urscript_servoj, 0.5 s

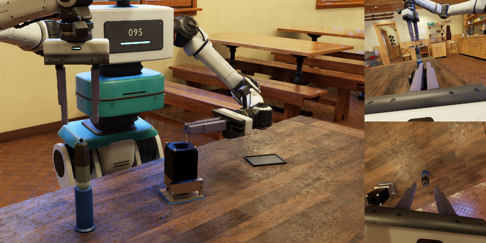R joints 108 50 -91 81 -81 104 -124, 511 -331 1025, 0 0 -100, -42 -91 0, 52. L joints 32 37 -45 91 -42 55 -88, 452 -2 930, 0 -100 1, -100 0 0, 8. Torso joints 316. Base. Camera 1440 -697 1311, -79 54 -29, 56 83 2
servoj([1.8829, 0.8751, -1.5896, 1.4077, -1.4091, 1.8187, -2.1611]) # right
rq_move(151) # right
servoj([0.5612, 0.6477, -0.7845, 1.5902, -0.7403, 0.9586, -1.5416]) # left
rq_move(238) # left
set_torso([0.316])
set_base([0.000, 0.000, 0.0000])

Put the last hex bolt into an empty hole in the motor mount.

servoj([0.5607, 0.6489, -0.7835, 1.5880, -0.7406, 0.9611, -1.5430]) # left
rq_move(254) # left
set_base([0.000, 0.000, -0.0003])
